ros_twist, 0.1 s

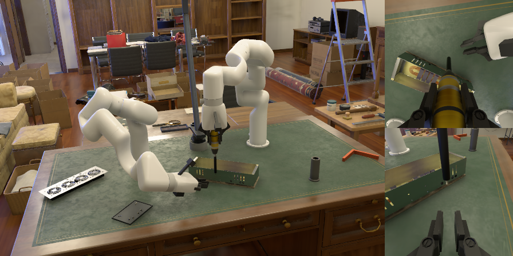R 518 -119 73, -26 91 -33, 97 26 -6, 16. L 498 -51 262, 0 0 -100, -12 -99 0, 32. Camera 1867 -446 856, -91 20 -36, 24 97 -5

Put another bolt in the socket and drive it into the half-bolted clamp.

right_twist: {linear: {x: 0.015, y: -0.150, z: 0.000}, angular: {x: -0.86, y: 1.05, z: -0.60}}
right_gripper: {position: 0.009}
left_twist: {linear: {x: -0.112, y: 0.150, z: 0.003}, angular: {x: 0.00, y: 0.00, z: 0.00}}
left_gripper: {position: 0.000}
